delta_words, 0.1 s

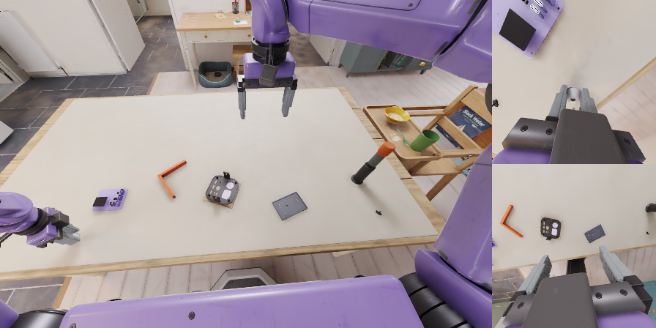R 44 274 364, 0 100 0, 100 0 8, 94. L -568 609 156, 0 100 0, 55 0 -84, 27. Base. Camera 652, 0 80 59, 100 0 0

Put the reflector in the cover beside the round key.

R right 1 tipaway 0 L right 44 up 36 away 14 cw 8 close 27 B500500500
